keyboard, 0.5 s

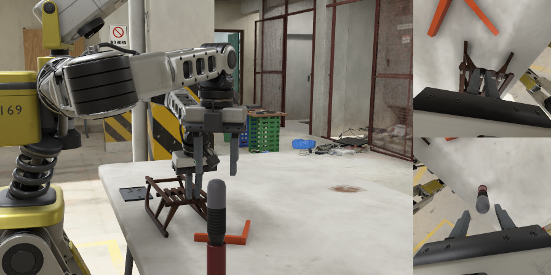R 18 198 841, 0 100 0, 98 0 -19, 56. L -37 341 1152, -6 97 22, -94 2 -33, 12. Base. Camera 447, 0 16 99, 100 0 0

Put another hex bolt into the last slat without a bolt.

L> a14 r48 w21 k5 e6 l1
